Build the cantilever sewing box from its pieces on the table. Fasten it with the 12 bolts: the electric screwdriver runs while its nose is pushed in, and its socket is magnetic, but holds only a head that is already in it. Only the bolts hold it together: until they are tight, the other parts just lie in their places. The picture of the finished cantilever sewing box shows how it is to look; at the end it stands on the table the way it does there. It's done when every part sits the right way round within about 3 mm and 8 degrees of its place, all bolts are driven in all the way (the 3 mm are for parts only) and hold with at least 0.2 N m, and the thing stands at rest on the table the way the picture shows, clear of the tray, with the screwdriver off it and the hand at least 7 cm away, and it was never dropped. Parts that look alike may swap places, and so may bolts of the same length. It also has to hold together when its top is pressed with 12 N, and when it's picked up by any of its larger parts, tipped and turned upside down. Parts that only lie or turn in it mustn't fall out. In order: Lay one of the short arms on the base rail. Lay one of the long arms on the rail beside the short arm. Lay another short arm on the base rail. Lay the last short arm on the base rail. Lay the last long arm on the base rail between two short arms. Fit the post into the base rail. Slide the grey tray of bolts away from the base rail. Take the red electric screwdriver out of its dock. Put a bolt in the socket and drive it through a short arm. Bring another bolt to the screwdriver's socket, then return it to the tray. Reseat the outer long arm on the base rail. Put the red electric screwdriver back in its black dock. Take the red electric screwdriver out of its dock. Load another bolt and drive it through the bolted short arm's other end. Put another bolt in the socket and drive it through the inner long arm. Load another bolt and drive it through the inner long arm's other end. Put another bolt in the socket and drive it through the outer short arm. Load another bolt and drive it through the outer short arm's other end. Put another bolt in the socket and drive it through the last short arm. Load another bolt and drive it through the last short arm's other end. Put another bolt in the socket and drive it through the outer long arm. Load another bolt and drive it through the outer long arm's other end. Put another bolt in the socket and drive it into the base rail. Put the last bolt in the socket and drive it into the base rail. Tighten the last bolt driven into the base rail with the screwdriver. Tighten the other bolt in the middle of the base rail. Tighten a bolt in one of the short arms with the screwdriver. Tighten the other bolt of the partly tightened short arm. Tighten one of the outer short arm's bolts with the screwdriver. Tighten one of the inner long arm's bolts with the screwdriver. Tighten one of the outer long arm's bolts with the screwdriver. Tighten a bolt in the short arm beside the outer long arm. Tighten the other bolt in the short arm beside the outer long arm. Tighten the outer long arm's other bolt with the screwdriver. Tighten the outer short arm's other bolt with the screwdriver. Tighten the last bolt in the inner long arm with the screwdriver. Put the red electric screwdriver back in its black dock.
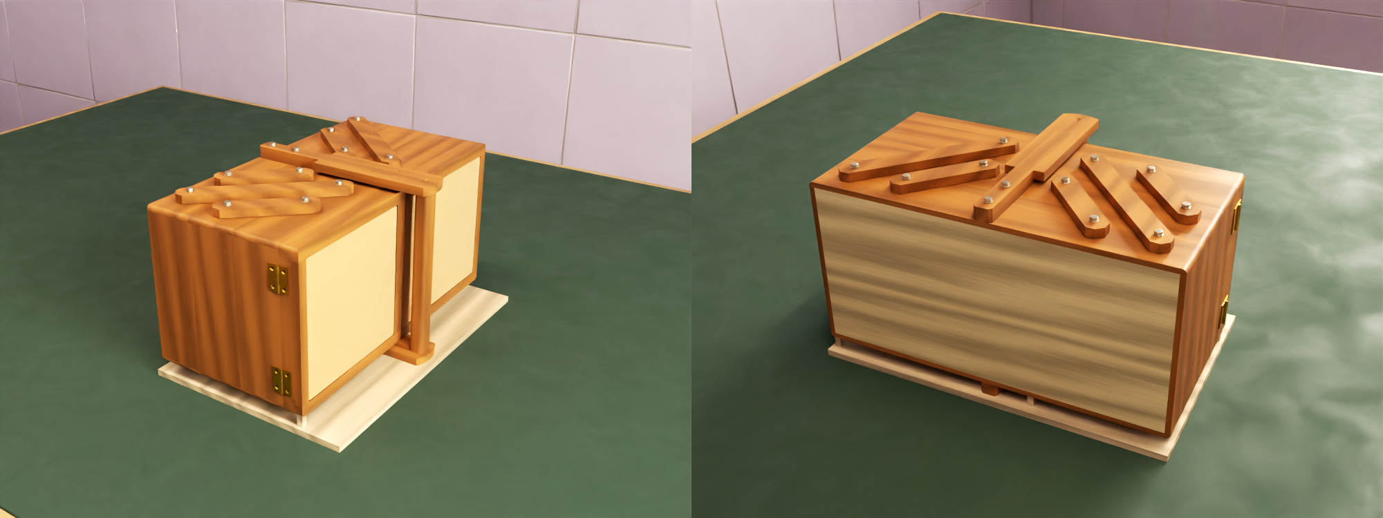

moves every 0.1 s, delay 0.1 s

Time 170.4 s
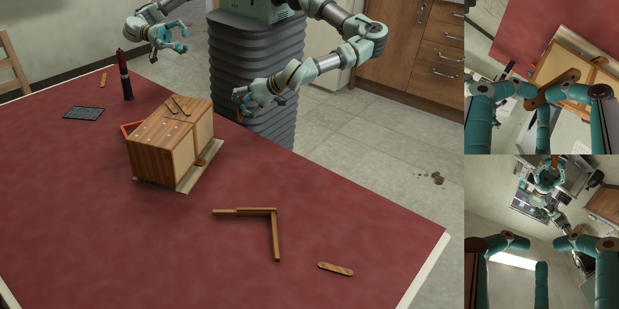C538 R456624572584501446554501584034t500475633i521512633m478512633e402638673 L503662530431561538529572437016t500514629i516495631m484494631e607610536

L484485514524488498500
L484485514524488498500
L485486514524489497500
L485485514524489497500
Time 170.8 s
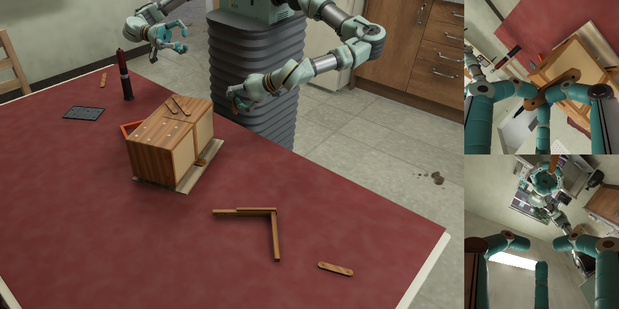C538 R456624572584501446554501584034t500475633i521512633m478512633e402638673 L498658534427553544538584461016t500514629i516495631m484494631e605611536

L485485513524489497500e491503496
L485485513525490496500
L485485512525490496500
L485486511525491496500
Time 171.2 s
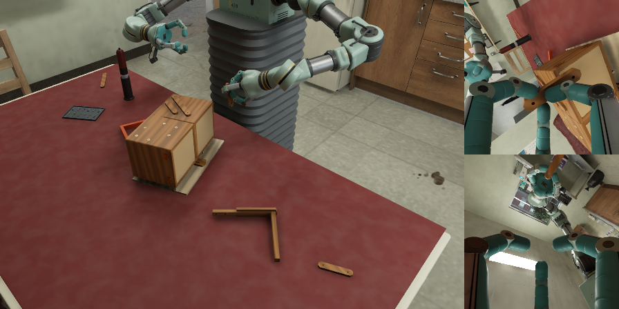C538 R456624572584501446554501584034t500475633i521512633m478512633e403637673 L493653538424543548545589491016t500514629i516495631m484494631e603612535

L485486511525491496500
L485485512525492496500
L486485512525492495500
L486485513525493495500
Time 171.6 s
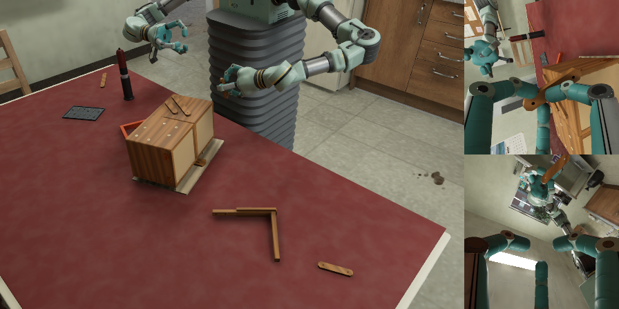C538 R456624572584501446554501584034t500475633i521512633m478512633e403637673 L489649541422535551548586515016t500514629i516495631m484494631e601614534

L486485513525493494500
L486485513525493494500
L486485513525494494500
L486485512525494494500
